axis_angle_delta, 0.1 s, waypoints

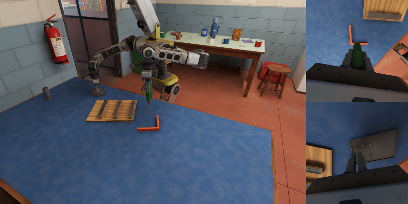R 438 -229 42, 0 1 -100, -34 -94 -1, 8. L 401 339 267, 0 0 -100, -83 -56 0, 28. Base. Camera 977 959 734, -59 -60 -55, -71 70 -1

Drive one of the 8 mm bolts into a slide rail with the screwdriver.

right position: 0.0 0.1 0.0; rotation: -0.15 0.10 0.98 1.1; gripper: 0.9
left position: 0.0 0.0 0.1; rotation: 0.22 -0.91 -0.35 0.1; gripper: 0.0
base: 0.0 0.0 0.0
